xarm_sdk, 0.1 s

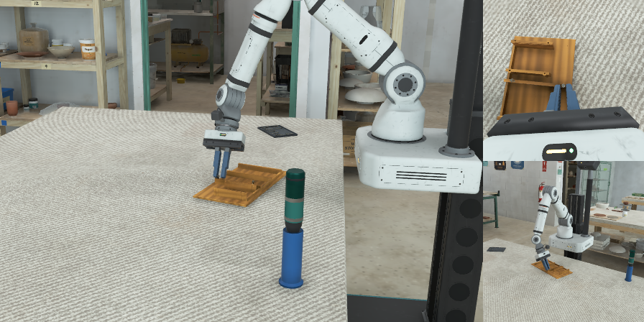R 554 137 794, 6 50 -86, 99 -13 -1, 11. Base. Camera 301 1738 1335, 11 -95 -30, -99 -12 1
arm.set_servo_cartesian([554.0, 136.9, 794.5, -179.3, -30.2, 82.1])
arm.set_gripper_position(83)
base.move(0.0, 0.0, 0.0)

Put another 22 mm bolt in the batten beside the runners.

arm.set_gripper_position(162)
base.move(-0.1, 0.0, 0.0)
